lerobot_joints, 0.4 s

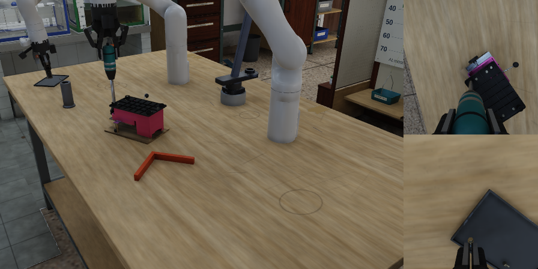R joints -29 52 0 73 1 60 23, 550 -608 58, -9 3 -100, -11 -99 -2, 2. L joints 40 34 2 66 -1 80 63, 486 -16 271, 1 0 -100, -98 19 -1, 36. Camera 906 1117 586, -50 -74 -46, -83 56 0
{"right_j1.pos": -29.0, "right_j2.pos": 51.9, "right_j3.pos": 0.5, "right_j4.pos": 72.8, "right_j5.pos": 0.7, "right_j6.pos": 60.1, "right_j7.pos": 22.8, "right_grip.pos": 2, "left_j1.pos": 40.1, "left_j2.pos": 34.2, "left_j3.pos": 2.4, "left_j4.pos": 65.6, "left_j5.pos": -1.4, "left_j6.pos": 79.8, "left_j7.pos": 63.0, "left_grip.pos": 43}

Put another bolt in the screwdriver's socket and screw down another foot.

{"right_j1.pos": -31.1, "right_j2.pos": 49.5, "right_j3.pos": -5.8, "right_j4.pos": 73.1, "right_j5.pos": 0.2, "right_j6.pos": 68.5, "right_j7.pos": 34.5, "right_grip.pos": 0, "left_j1.pos": 40.2, "left_j2.pos": 34.3, "left_j3.pos": 2.3, "left_j4.pos": 66.5, "left_j5.pos": -1.3, "left_j6.pos": 78.7, "left_j7.pos": 63.0, "left_grip.pos": 31}
